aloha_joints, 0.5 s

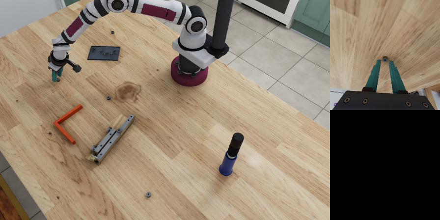R joints 34 62 69 -38 36 50, 460 -379 27, 15 -41 -90, 94 35 0, 25. Camera 710 585 940, -41 -43 -80, -72 69 0
[0.588, 1.074, 1.212, -0.664, 0.632, 0.864, 0.31]

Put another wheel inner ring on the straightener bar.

[0.588, 1.103, 1.192, -0.674, 0.627, 0.886, 0.11]
